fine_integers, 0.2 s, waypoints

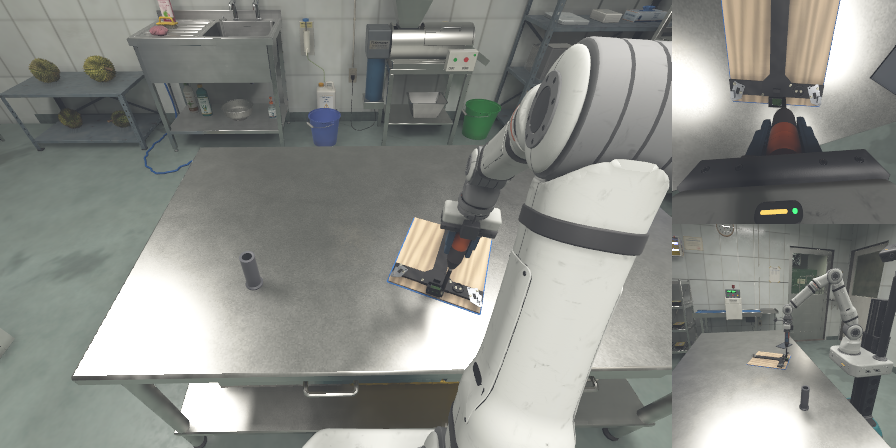R 512 -127 175, 0 0 -100, -27 -96 0, 36. Base. Head 0 43. Camera 6 151 731, 73 1 -69, 1 -100 0
51228,-12728,17494,-31094,4263,76,3563,0,0,0,81,7555

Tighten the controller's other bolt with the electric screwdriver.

51238,-12726,17623,-31101,4259,76,5,-10,0,0,86,7555
